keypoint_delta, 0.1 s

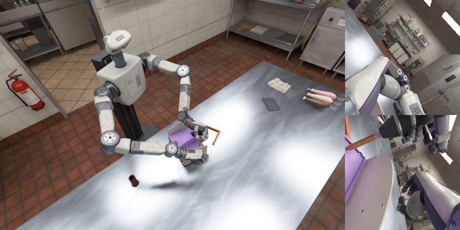R 123 932 428, 51 76 -41, 86 -42 29, 3, tips 18 34 106, 18 60 108, 7 43 74, -10 40 66, -21 39 59. L 120 817 522, 1 -2 -100, -100 5 -1, 0, tips 19 -29 123, 22 -41 122, 6 -41 122, -10 -39 74, -22 -37 72. Base. Camera 1075, -5 75 66, 100 7 0

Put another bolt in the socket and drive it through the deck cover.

R500500500t500500500i500500500m500500500r500500500l500500500 L500500500500501500500501500t500497500i498503499m500500500r500499492l501498488
